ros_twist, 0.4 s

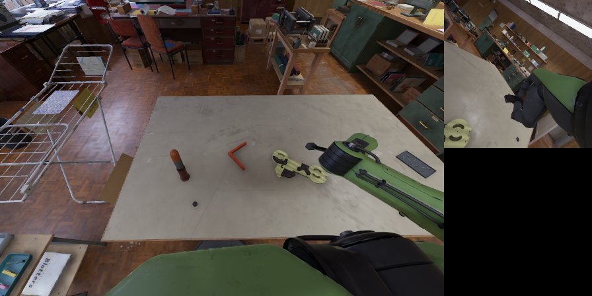R 373 -484 1037, 8 -52 -85, 50 -72 49, 3, tips 18 34 106, 18 60 107, 7 45 64, -10 43 57. Base. Head -5 54. Camera 123 -7 1467, 59 -5 -81, -9 -100 0

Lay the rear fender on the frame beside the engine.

twist: {linear: {x: 0.038, y: 0.022, z: 0.012}, angular: {x: 0.04, y: -0.01, z: 0.13}}
gripper: {position: 0.000}
thumb: {thumb_x: 0.000, thumb_y: 0.000, thumb_z: 0.000}
index: {index_x: 0.000, index_y: 0.000, index_z: 0.000}
middle: {middle_x: 0.000, middle_y: 0.000, middle_z: 0.000}
ring: {ring_x: 0.000, ring_y: 0.000, ring_z: 0.000}
cmd_vel: {linear: {x: 0.000, y: 0.000}, angular: {z: -0.308}}
head: {pan: 0.00, tilt: 0.00}
